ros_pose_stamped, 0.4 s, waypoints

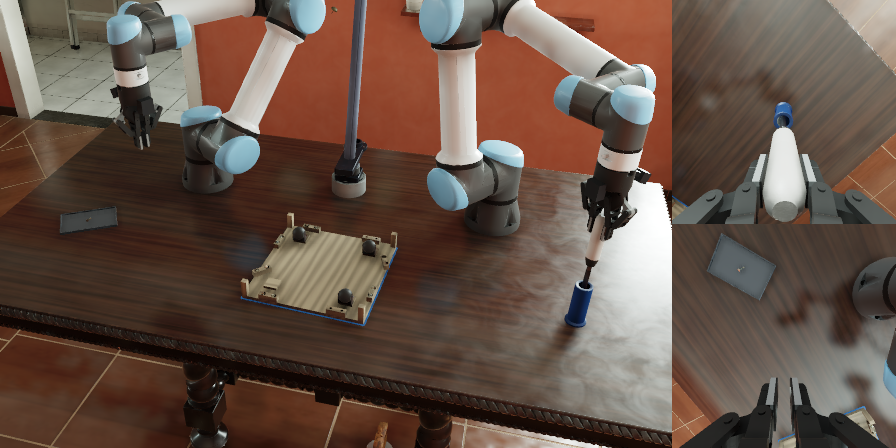R 338 -450 276, 0 0 -100, -87 50 0, 11. L 427 636 263, -1 0 -100, 75 66 0, 30. Camera 1724 401 1075, -80 -20 -56, -25 97 1
right_pose: {position: {x: 0.3376, y: -0.4496, z: 0.2761}, orientation: {x: -0.500, y: 0.866, z: -0.001, w: 0.002}}
right_gripper: {position: 0.0113}
left_pose: {position: {x: 0.4273, y: 0.6356, z: 0.2628}, orientation: {x: -0.411, y: -0.912, z: 0.001, w: 0.003}}
left_gripper: {position: 0.0296}

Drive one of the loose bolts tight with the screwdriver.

right_pose: {position: {x: 0.3376, y: -0.4497, z: 0.2761}, orientation: {x: -0.500, y: 0.866, z: -0.001, w: 0.002}}
left_pose: {position: {x: 0.4280, y: 0.6197, z: 0.3482}, orientation: {x: -0.411, y: -0.912, z: 0.003, w: 0.004}}
left_gripper: {position: 0.0198}
